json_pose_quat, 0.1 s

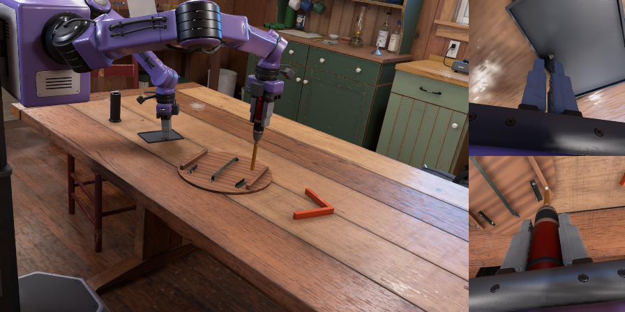R 539 -384 227, 0 0 -100, 16 -99 0, 31. L 521 61 27, 7 -7 -99, 70 72 0, 10. Base. Camera -372 -1288 639, 62 68 -38, 76 -63 12
{"right": {"position": [0.539, -0.384, 0.227], "rotation": [0.001, -0.997, -0.078, 0.001], "gripper": 0.031}, "left": {"position": [0.521, 0.061, 0.027], "rotation": [0.048, 0.375, 0.926, -0.020], "gripper": 0.010}, "base": [0.000, 0.000, 0.000]}

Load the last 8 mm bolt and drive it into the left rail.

{"right": {"position": [0.539, -0.383, 0.228], "gripper": 0.000}, "left": {"position": [0.520, 0.062, 0.027], "rotation": [0.043, 0.387, 0.921, -0.021]}}
